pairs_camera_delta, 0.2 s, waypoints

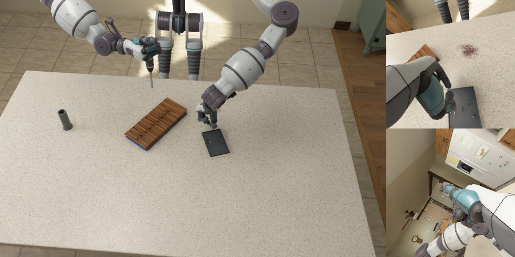R -102 -332 1382, 95 -29 8, 28 74 -61, 0, tips 86 116 98, 32 47 83, 7 43 73. L 78 -13 1704, 18 78 60, 57 41 -71, 1, tips 24 -43 133, 27 -74 135, 9 -54 93. Base. Camera 1376, 1 -63 -77

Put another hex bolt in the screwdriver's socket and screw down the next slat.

R: position x=+0 y=+0 z=+0 rotation rx=-0.1 ry=-0.3 rz=+0.2 thumb thumb_x=-3 thumb_y=+2 thumb_z=+0 index index_x=+0 index_y=+2 index_z=-3 middle middle_x=+0 middle_y=+3 middle_z=-4 | L: position x=+5 y=+5 z=-3 rotation rx=+0.3 ry=-7.6 rz=-5.4 grip=-1 thumb thumb_x=+0 thumb_y=+0 thumb_z=+1 index index_x=+0 index_y=+1 index_z=+1 middle middle_x=+0 middle_y=+1 middle_z=-1
